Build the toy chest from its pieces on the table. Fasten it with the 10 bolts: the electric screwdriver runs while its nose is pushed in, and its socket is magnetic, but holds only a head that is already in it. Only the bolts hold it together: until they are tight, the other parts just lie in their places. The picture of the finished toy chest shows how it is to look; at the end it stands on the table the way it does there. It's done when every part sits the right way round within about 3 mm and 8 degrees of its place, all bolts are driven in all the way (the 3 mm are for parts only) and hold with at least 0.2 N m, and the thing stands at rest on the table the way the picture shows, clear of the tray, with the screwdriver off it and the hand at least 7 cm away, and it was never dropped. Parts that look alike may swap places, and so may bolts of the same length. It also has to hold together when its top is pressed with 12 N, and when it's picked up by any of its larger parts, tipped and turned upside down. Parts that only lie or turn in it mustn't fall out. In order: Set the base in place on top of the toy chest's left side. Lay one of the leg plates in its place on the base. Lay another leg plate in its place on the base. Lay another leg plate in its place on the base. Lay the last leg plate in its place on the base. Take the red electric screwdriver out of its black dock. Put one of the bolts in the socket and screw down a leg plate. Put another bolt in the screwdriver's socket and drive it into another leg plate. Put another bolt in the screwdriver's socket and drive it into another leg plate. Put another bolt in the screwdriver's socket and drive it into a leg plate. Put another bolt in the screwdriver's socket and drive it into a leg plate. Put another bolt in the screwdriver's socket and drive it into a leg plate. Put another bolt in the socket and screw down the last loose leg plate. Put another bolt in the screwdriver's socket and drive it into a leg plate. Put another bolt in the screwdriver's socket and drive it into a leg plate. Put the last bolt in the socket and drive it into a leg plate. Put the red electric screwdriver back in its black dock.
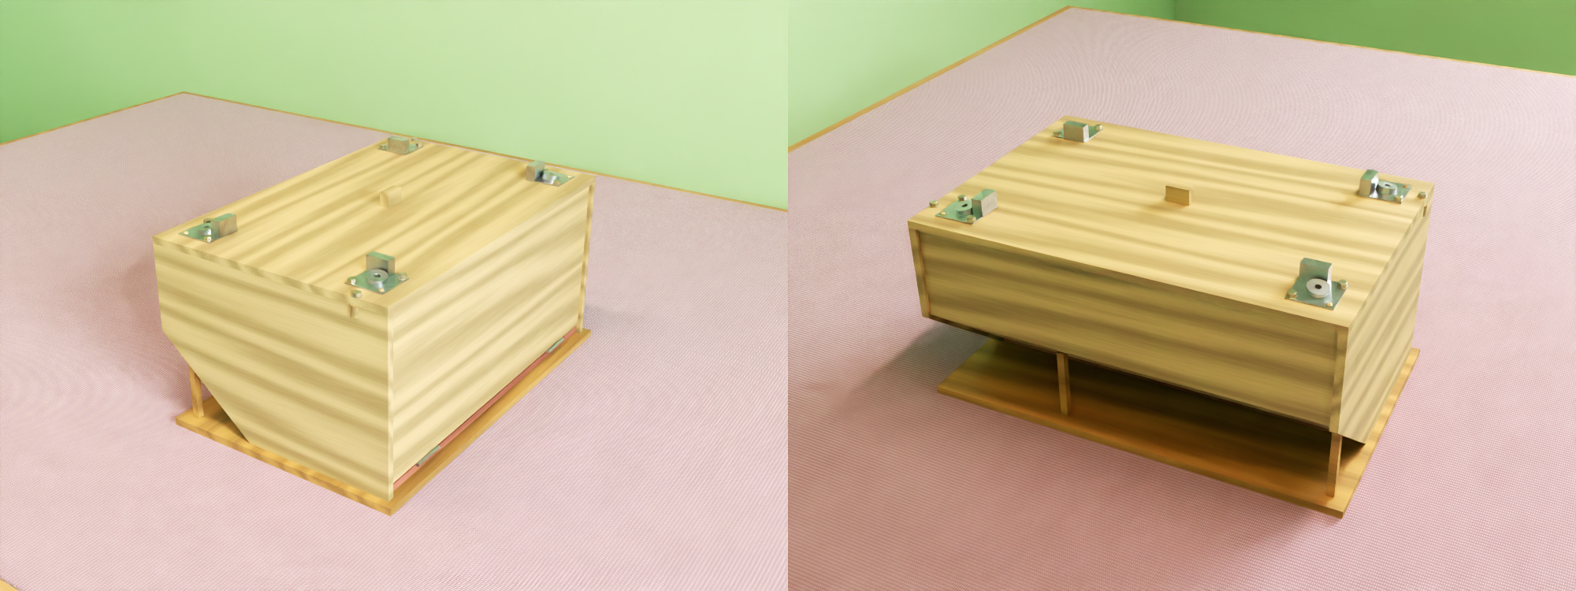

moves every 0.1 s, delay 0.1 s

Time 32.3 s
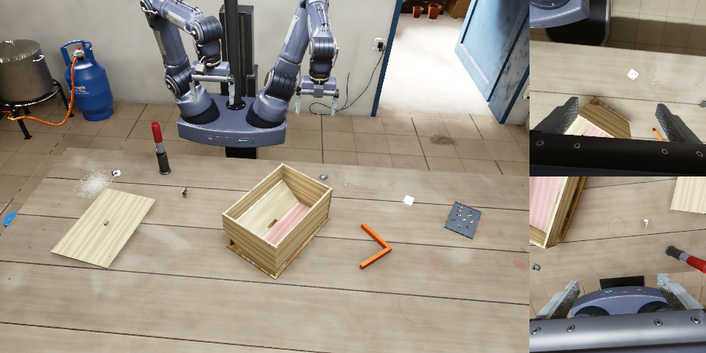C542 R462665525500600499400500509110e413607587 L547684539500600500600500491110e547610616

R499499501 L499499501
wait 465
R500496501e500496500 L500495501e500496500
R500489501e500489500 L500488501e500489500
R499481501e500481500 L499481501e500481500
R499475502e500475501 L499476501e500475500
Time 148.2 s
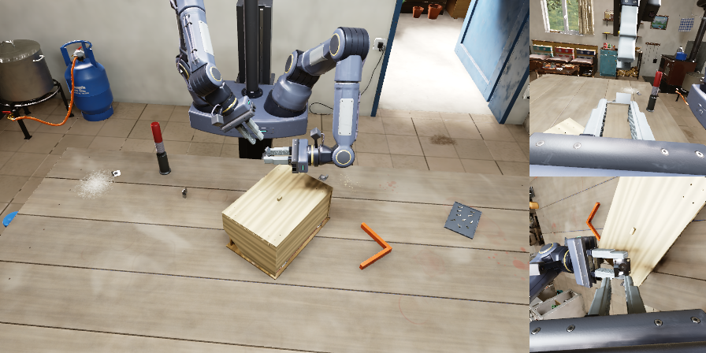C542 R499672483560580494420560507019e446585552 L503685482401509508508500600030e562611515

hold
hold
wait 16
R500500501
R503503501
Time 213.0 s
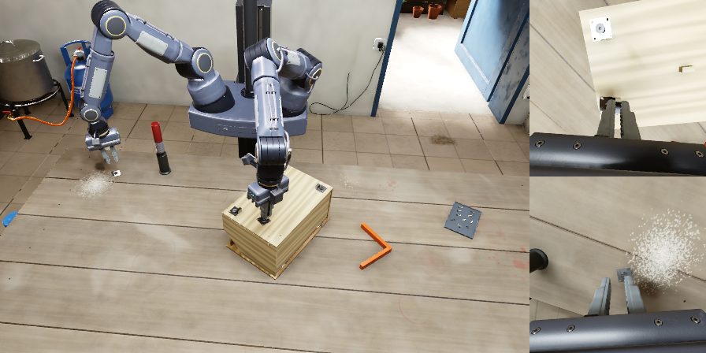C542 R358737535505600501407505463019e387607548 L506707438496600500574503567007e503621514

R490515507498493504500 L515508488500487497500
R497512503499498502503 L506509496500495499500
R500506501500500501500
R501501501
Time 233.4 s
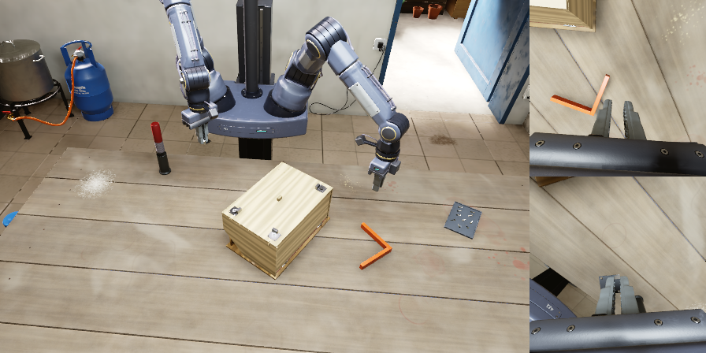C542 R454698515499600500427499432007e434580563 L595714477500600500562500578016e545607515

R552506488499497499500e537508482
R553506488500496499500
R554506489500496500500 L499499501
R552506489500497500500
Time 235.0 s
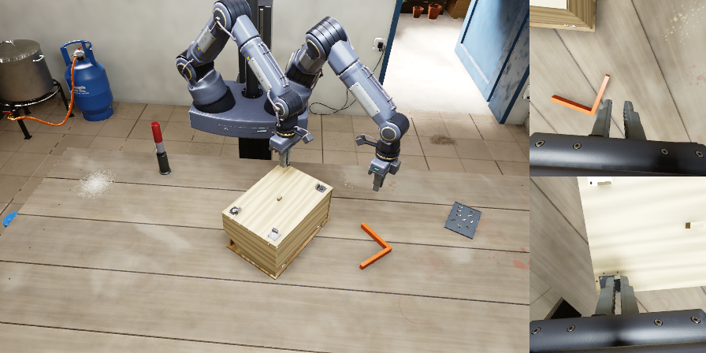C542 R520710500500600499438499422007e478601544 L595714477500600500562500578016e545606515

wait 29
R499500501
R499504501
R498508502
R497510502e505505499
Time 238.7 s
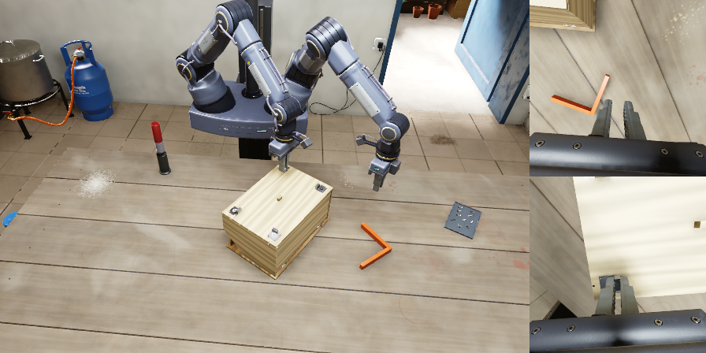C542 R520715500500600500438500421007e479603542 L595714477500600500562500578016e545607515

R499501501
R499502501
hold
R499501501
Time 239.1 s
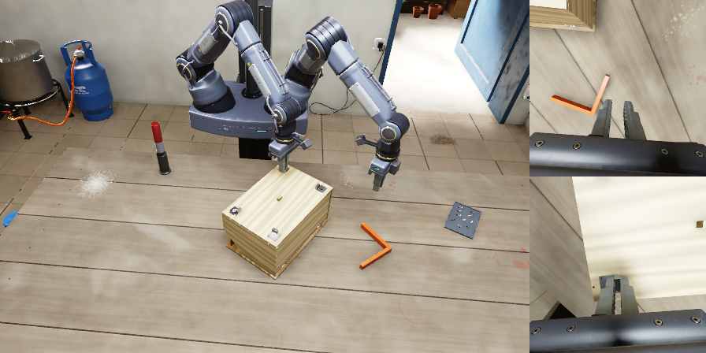C542 R520716500500600500438500421007e480604542 L595714477500600500562500578016e545607515

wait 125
R499500501
R500499501500500500515
R500499501500500500509
hold
R500499501499500500500
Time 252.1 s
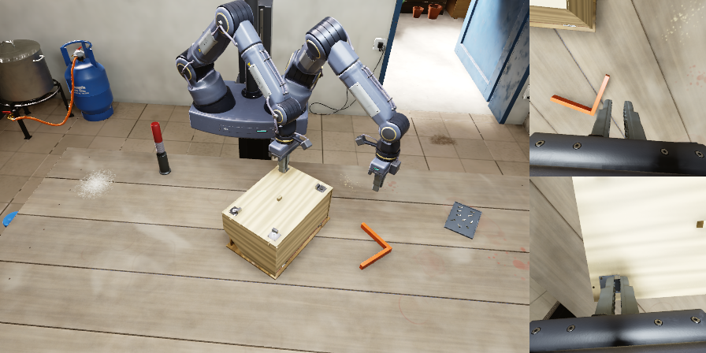C542 R520716500500600500438500421010e480604542 L595714477500600500562500578016e545607515

hold
R498496501
R497491501500501500500
R490486504500504500500
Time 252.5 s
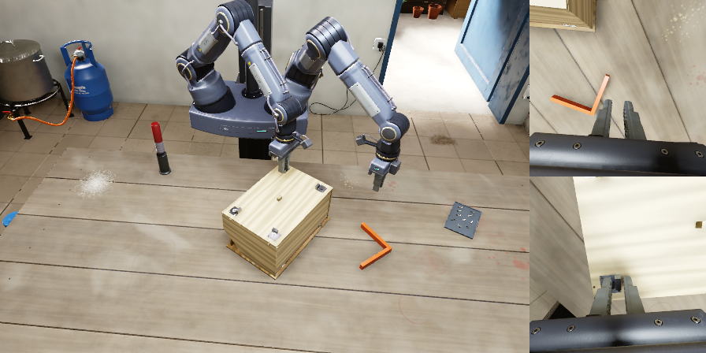C542 R520715500500600499438499421016e480603543 L595714477500600500562500578016e545607515

R479484509500508500505
R467485514500512500500
R458488517500516500508
R453490519500518500500
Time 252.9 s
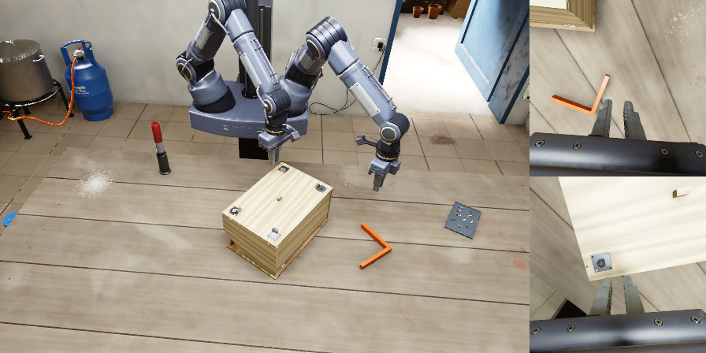C542 R510709504500600499428499430020e474597547 L595714477500600500562500578016e545607515

R451491520500519500503
R451490519500519500500
R453491519500519500503
R453491519500519500500
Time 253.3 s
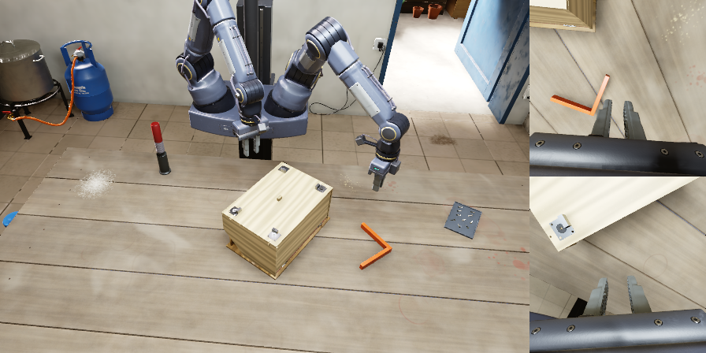C542 R490705511500600499412500452030e463588554 L595714477500600500562500578016e545607515

R452491519500519501503
R452491518500518501500e477488520
R451491518500519500504
R452491519500519500500
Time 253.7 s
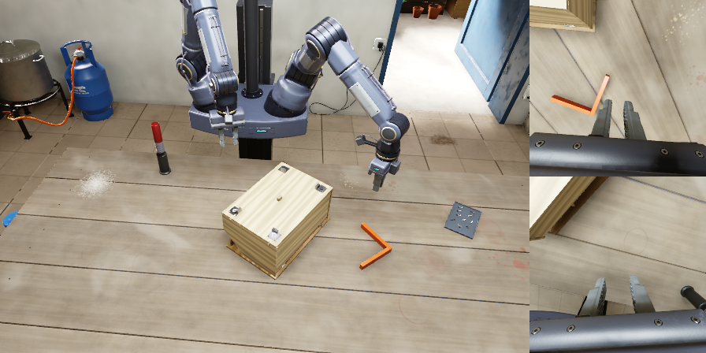C542 R470702519500600499402500478037e452582562 L595714477500600500562500578016e545607515

R452491519500519501503
R453491519500519501500
R453491519500518500503
R453491518500518500500
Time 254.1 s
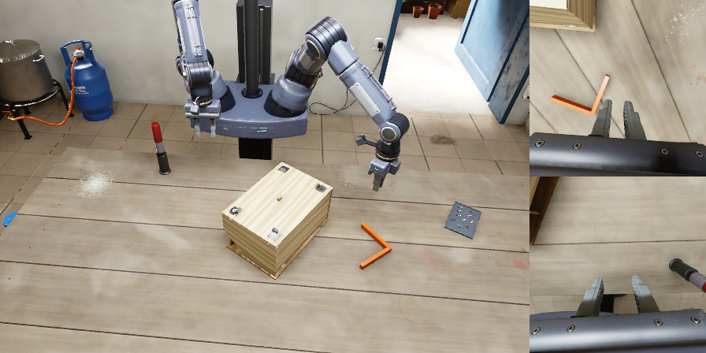C542 R450698526500600499400500506043e438578572 L595714477500600500562500578016e545607515

R451491518500519501503
R452491518500519501500
R452491520501519501503
R451491520501519501500
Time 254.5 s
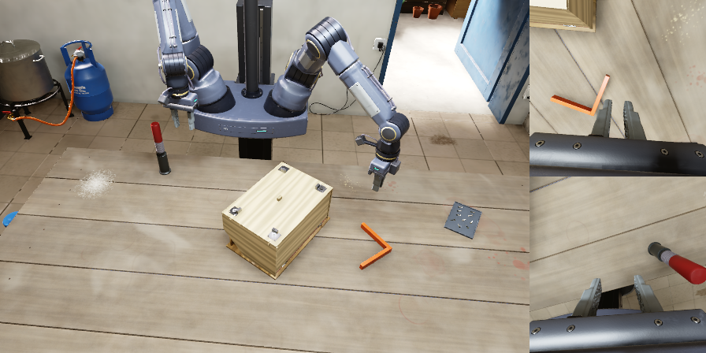C542 R431695534501600499406501533049e420578585 L595714477500600500562500578016e545607515

R451492519500519501503
R452492518500518501500
R455491517500517502500
R468495512500513502500
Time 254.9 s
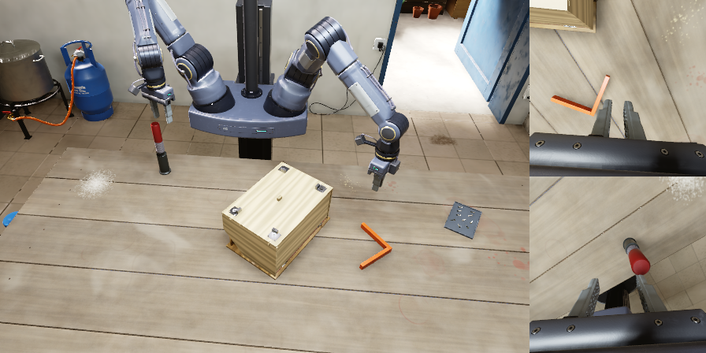C542 R411692541502600499417502556052e391592604 L594713477500600500562500578016e545607515

R483501506500507502500
R493503502
R497501501
hold
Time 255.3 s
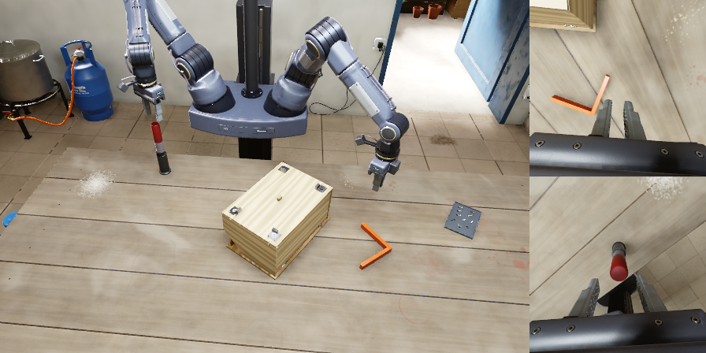C542 R404692544500600499423500564052e390595611 L594713477500600500562500578016e545607515

hold
R500500501
hold
hold
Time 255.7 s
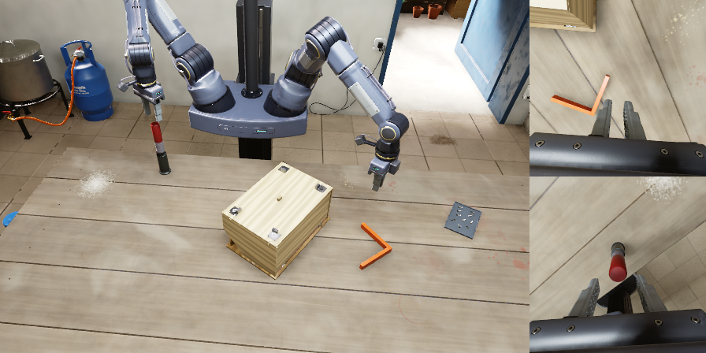C542 R404693544499600499423500564052e390595611 L594713477500600500562500578016e545607515

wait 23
R500503501e499500497
R499509501501501499500
R499518500
R499524499e509486471
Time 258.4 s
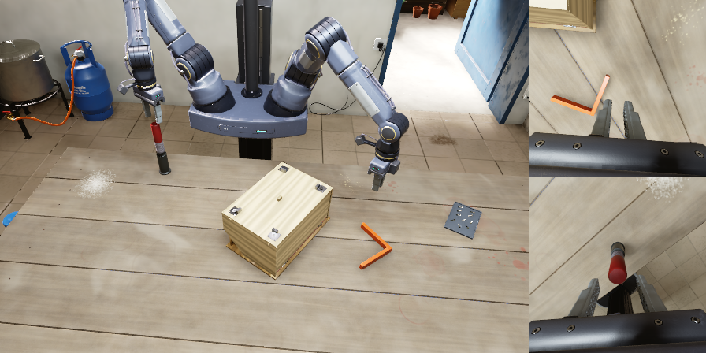C542 R404695544500600500423500564052e390595609 L594713477500600500562500578016e545607515

R499528500e496496472
R499532501e475514478
R500533501e462527483
R500529501
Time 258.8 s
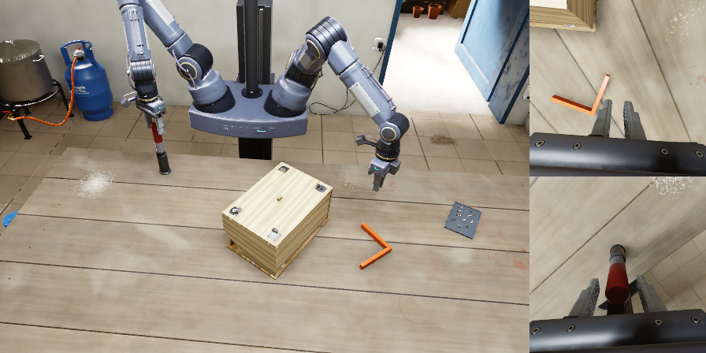C542 R404708543501600500423500564052e388594598 L594714477500600500562500578016e545607515

R500523502500500500500
R501517502
R501511502
R500505502
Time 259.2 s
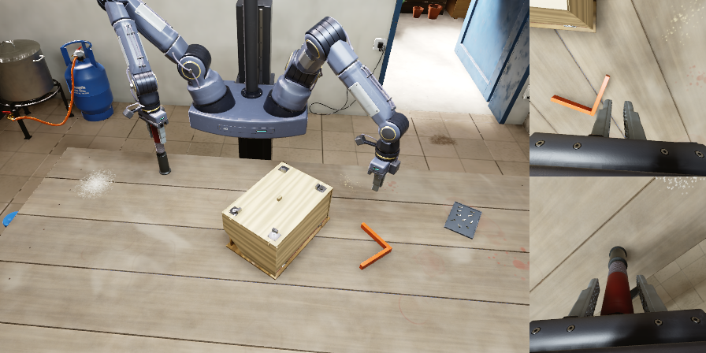C542 R404717544501600500423501564052e376603593 L594713477500600500562500578016e545607515

R500501501
hold
R500499501500500500460
R500499501500500500460
R500499501500500500460
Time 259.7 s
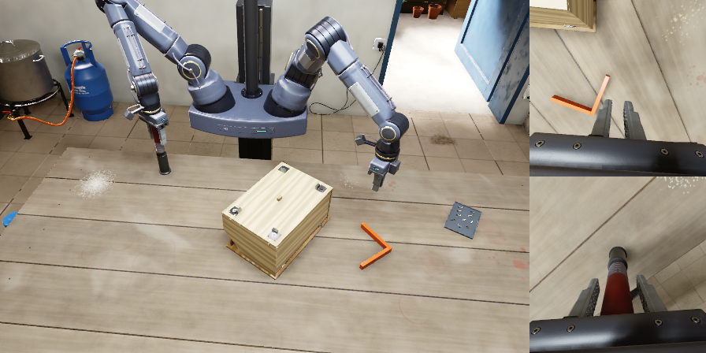C542 R404718544501600500423500564052e375605592 L594713477500600500562500578016e545607515

R500499501500500500460
R500500501500500500490
R500500501500500500490
R500500501500500500490
hold
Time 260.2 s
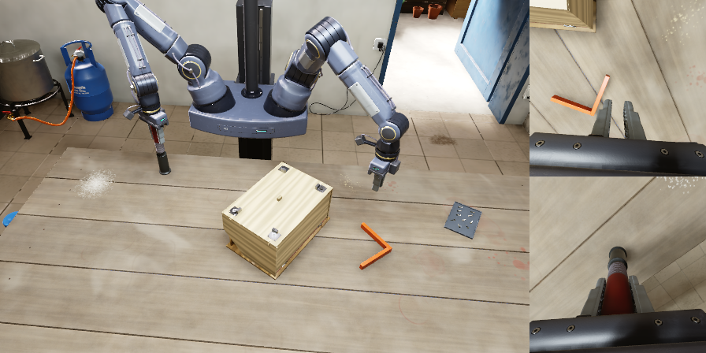C542 R404718544501600500423501564032e375605592 L594713477500600500562500578016e545607515

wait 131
R500498501
R500493501
R500486501
R500477501
R500471501
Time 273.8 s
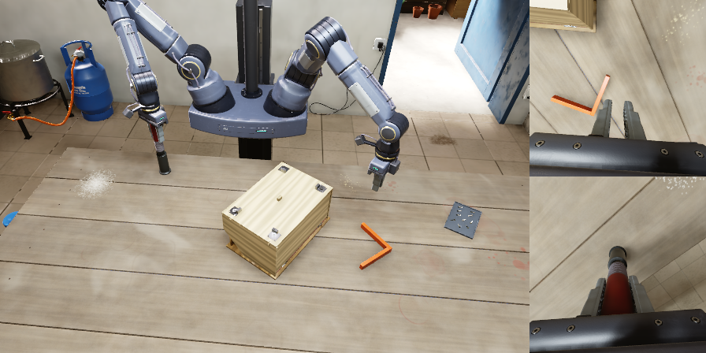C542 R404716544501600501423500564032e377602594 L594713477500600500562500578016e545607515

R500470500e535472511
R500471500
R501472500e529483513
R501469501
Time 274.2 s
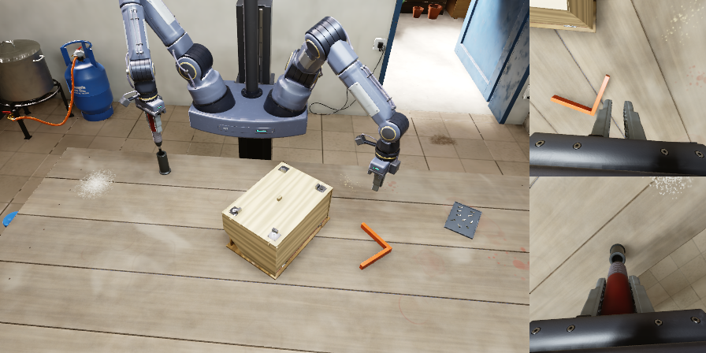C542 R403704543501600500423500564032e391591599 L594713477500600500562500578016e545607515

R500465501
R500469498
R504480495500499500500
R511487489500498500500
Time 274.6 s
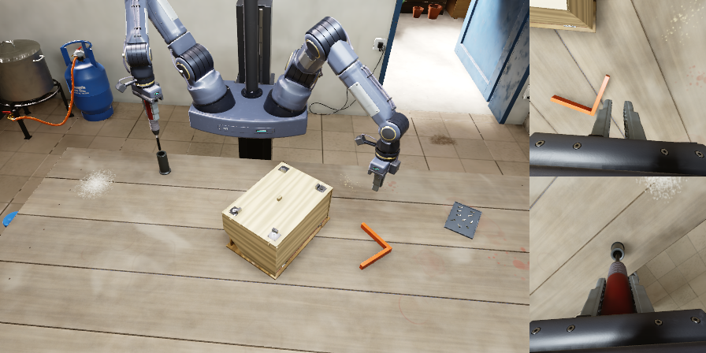C542 R403691543501600500423500564032e392594610 L594713477500600500562500578016e545607515

R518485482500497500500e505492482
R523480476499496500500
R526477472499496500500
R528474470499496500500
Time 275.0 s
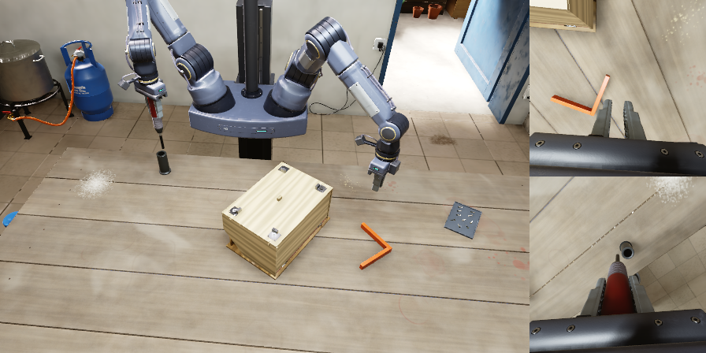C542 R410685536501600501421500561032e394590604 L594713477500600500562500578016e545607515

R529474469499496500500
R527475470499495500500
R527475469499495500500
R527475470500496500500
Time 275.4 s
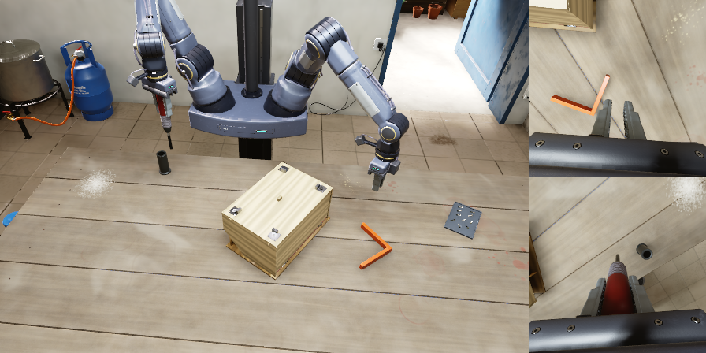C542 R422675523500600500417500556032e406583593 L594713477500600500562500578016e545607515

R525477473500496500500
R518482480499497500500
R512488487499498500500
R506493494
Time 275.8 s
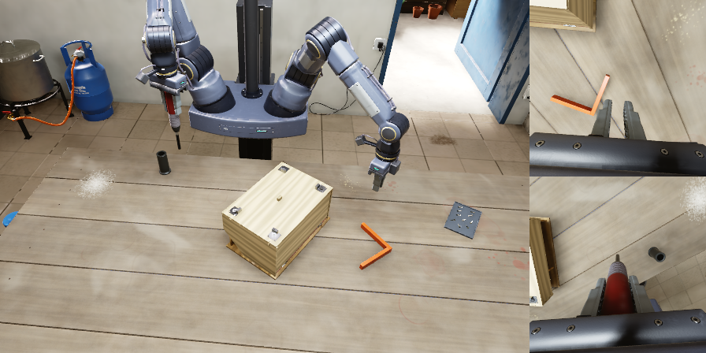C542 R432666511500600500414500551032e420578584 L595714477500600500562500578016e545607515

hold
R500498500
hold
hold
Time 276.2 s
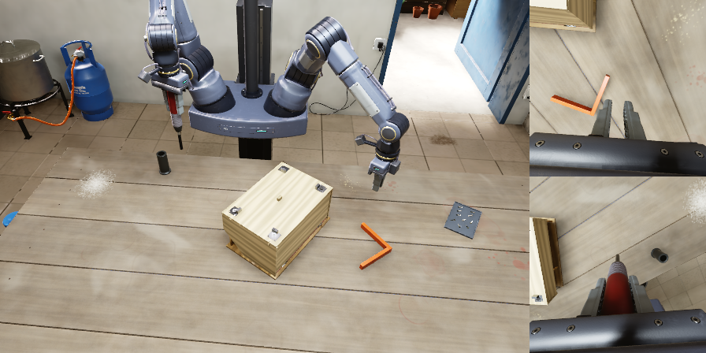C542 R434664509500600499414500550032e422578582 L594713477500600500562500578016e545607515

hold
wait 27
B500502501
B501509505
B502521511
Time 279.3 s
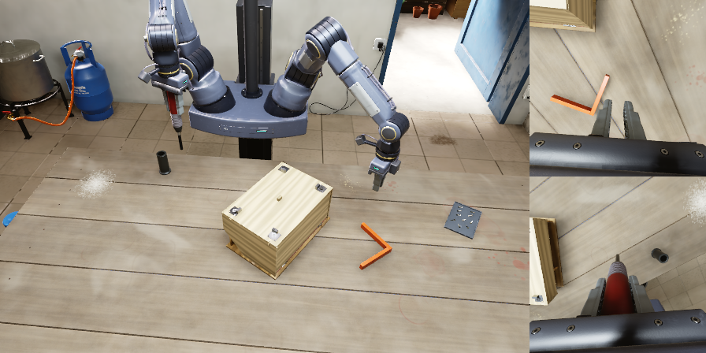C542 R434664509500600499414501550032e422578582 L595713477500600500562500578016e545607515

B503533517
B504544523
B504553528
B504560532
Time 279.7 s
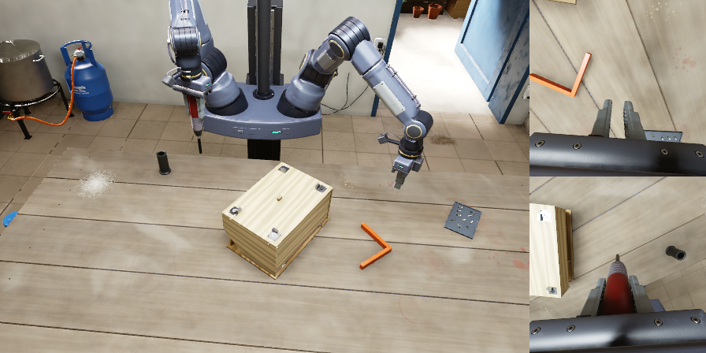C542 R454664504500600499411501545032e436578577 L617713481500600500557500582016e562607515

B504564534
B505566536
B505566535
B505564535
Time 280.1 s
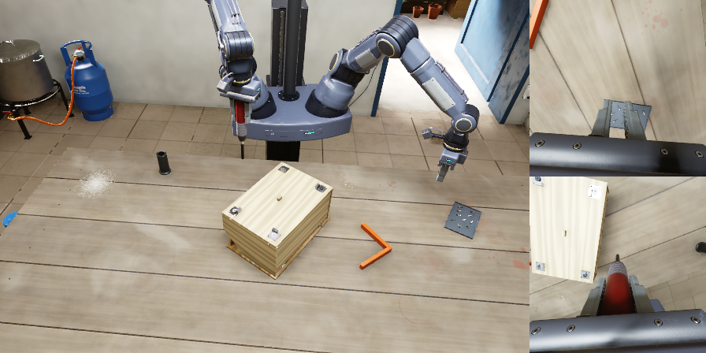C542 R490664497500600499407500536032e464578568 L655713490500600500549500587016e595607519

B504558531
B504551527
B503540521
B502528516
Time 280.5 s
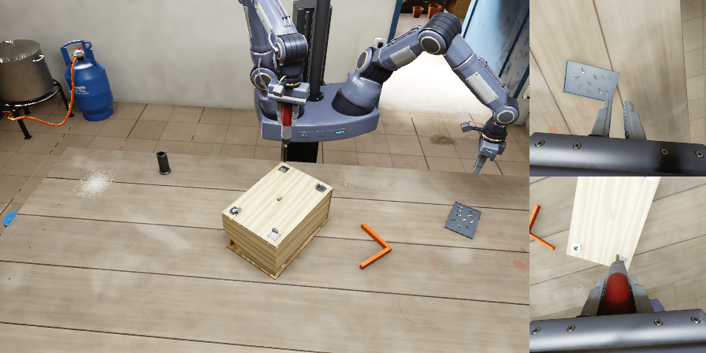C542 R523664494500600499404500528032e491578563 L687714501500600500541500591016e627607526

R495499501 B501517510
hold
hold
hold
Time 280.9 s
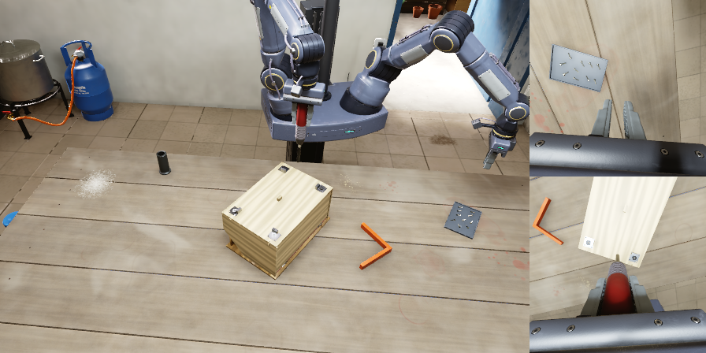C542 R531664494500600499403500526032e500578561 L695714505500600500539500592016e637606529

hold
hold
hold
hold
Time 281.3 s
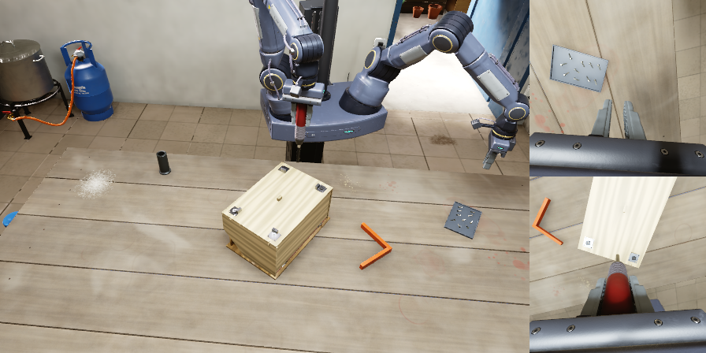C542 R530664494500600499403500526032e500578561 L694713505500600500539500592016e637607529

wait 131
R502499500 L499500500500502500500
R507499499 L499502499500506500500
R516499495 L498505497500513500500
R527499491 L497508496500522500500
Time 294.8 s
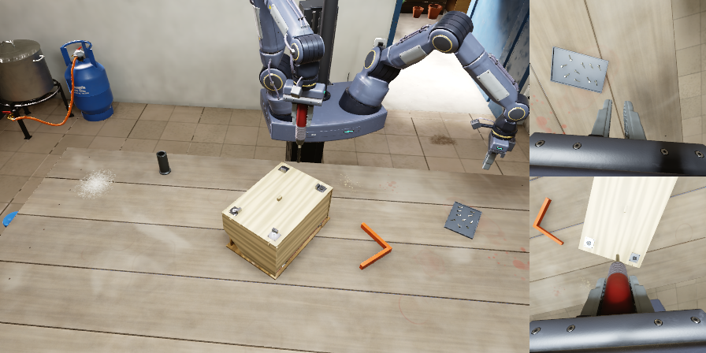C542 R532664493500600500403500526032e501578561 L694714505500600500543500591016e637607528

R537499488 L497510494500528500503
R544499485 L496512492500531500500
R545500485 L496512492500532500500
R545500485 L496512492499533500500
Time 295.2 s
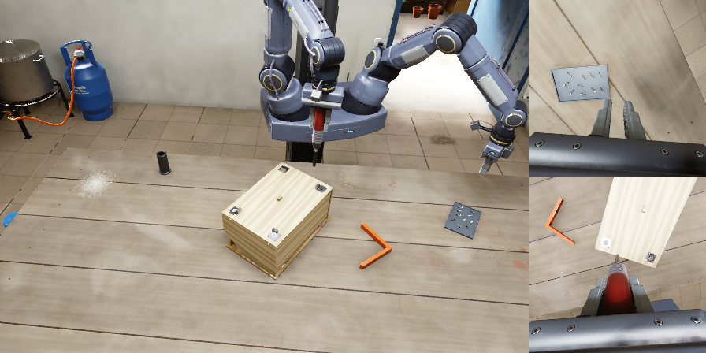C542 R546664488500600500403500526032e516578555 L693718502500600500572500569016e640608529

R545500485 L496512493499533500496e508507498
R544500485 L495512493500532500500
R541500486 L495512492500532500494
R535501488 L495511492500532500500
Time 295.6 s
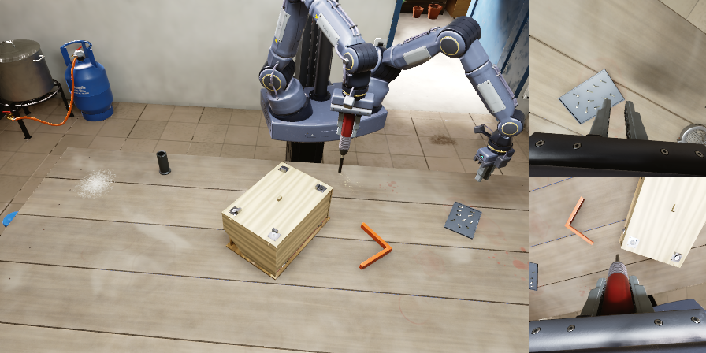C542 R566665481500600500403500526032e532582548 L691724498500600500596500527017e644611528

R526503492 L495511492500533500500
R512505497 L495512492500533500500
R503504500 L495512492499533500500
R499502501500499500500 L495512492499532500500
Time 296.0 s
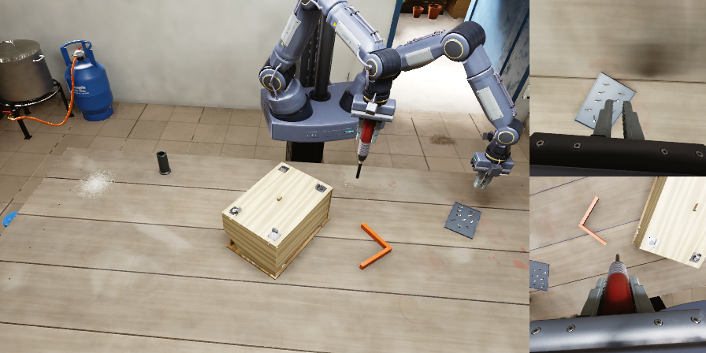C542 R577667478500600499403500526032e540585544 L690729494499600501598501480013e648613528

L495511492499532499503
L495512492500532499500
L495511492500532500500e505511495
L495512493500532500500
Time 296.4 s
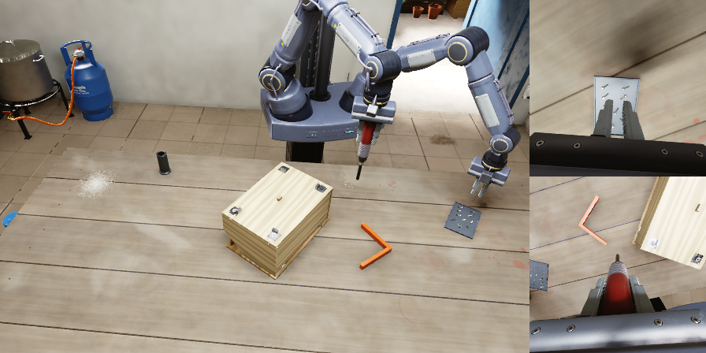C542 R577668478500600500403500525032e541586543 L688735491500600500578500437013e652617528

L495512493500532500494
L495512493500532500500
L496512493499530500500
L496512493499526500504
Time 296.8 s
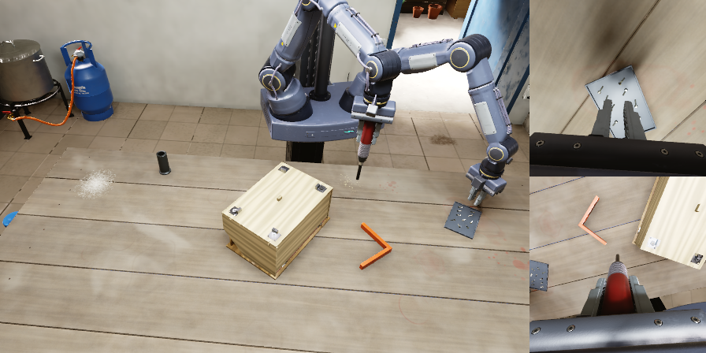C542 R577668478500600500403500525032e541585543 L686741487500600501541501409016e655622527

L497512495500520500500
L498512498500510500500
L499509500
hold
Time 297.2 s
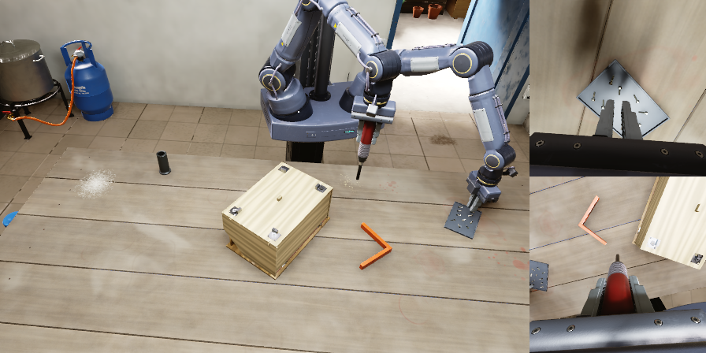C542 R577668478500600500403500525032e541585543 L685746485500600501513501401010e658626526

hold
hold
L499499501
R499498501
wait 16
L499500501
L500505500
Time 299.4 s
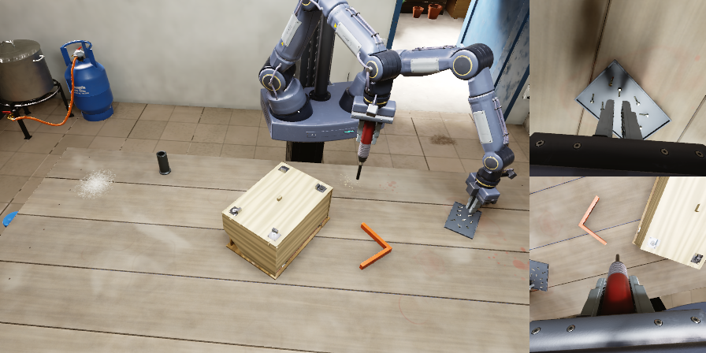C542 R577668478500600500403500525032e541585544 L685747485500600500513500401010e658627525

L500510500
L500514500499499499500
L500514500
L500509500
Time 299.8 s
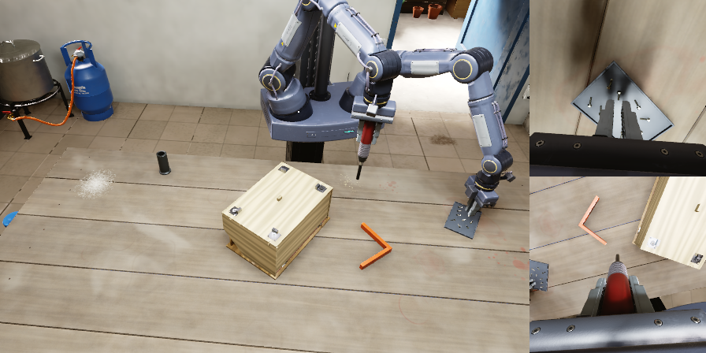C542 R577668478500600500403500525032e541585544 L686752485500600500514500401010e658630524

L500506500
L499504501
L499503501
hold
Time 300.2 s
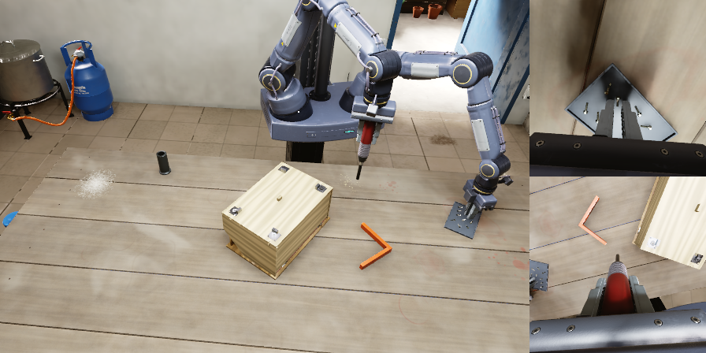C542 R577668478500600500403500525032e541585544 L686755484501600500514499401010e659633523

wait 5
L499500501500500500490
hold
hold
hold
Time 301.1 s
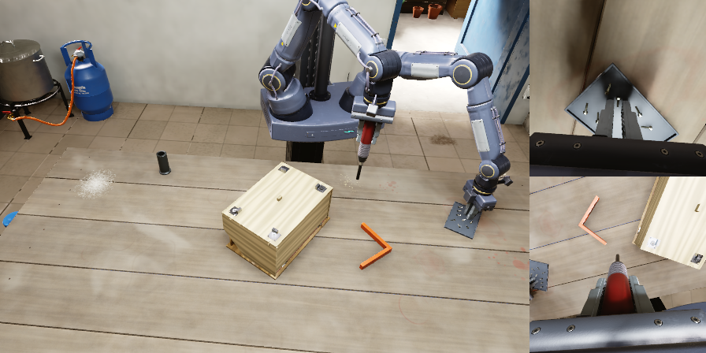C542 R577668478500600500403500525032e541585543 L686755485500600500514500401005e659634523

hold
hold
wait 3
L499494501
L498488501500499500500
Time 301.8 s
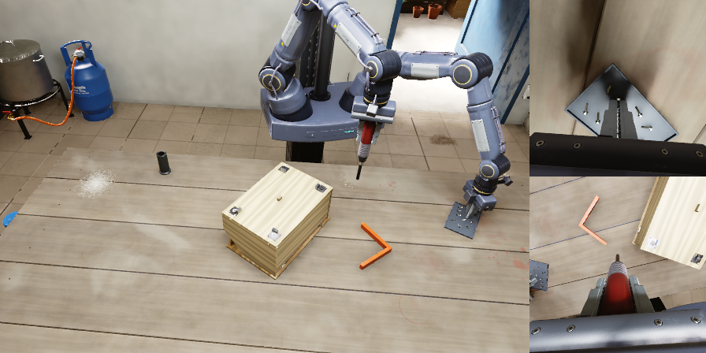C542 R577668478500600500403500525032e541585543 L686755485500600500514500401002e659634523

L493480500499494502500
L486477499499488505500
L476480499499480509500e495486504
L468486499500474512500
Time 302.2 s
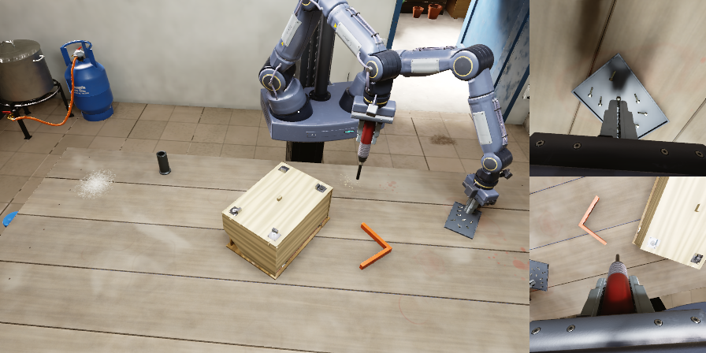C542 R577668478500600500403500525032e541585544 L682748484496600498526500403002e658628526

L464490498501471513500
L462491498502470514500
L463490499503471514500
L463489499504471515500
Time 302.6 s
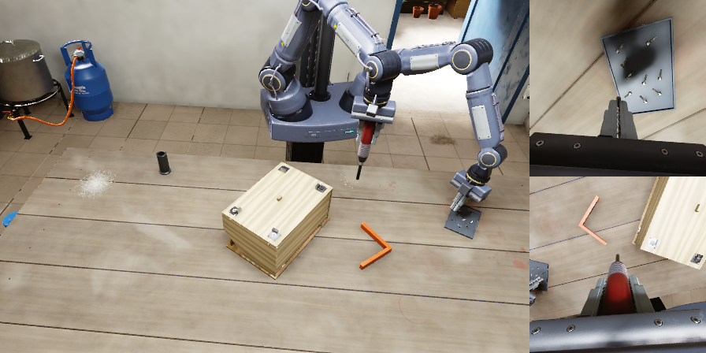C542 R577668478500600500403500525032e541586544 L667744483478597494563510423002e657624527

L463490499505472515500
L463490499507472516500
L463490499508473516500
L463489499509473516500
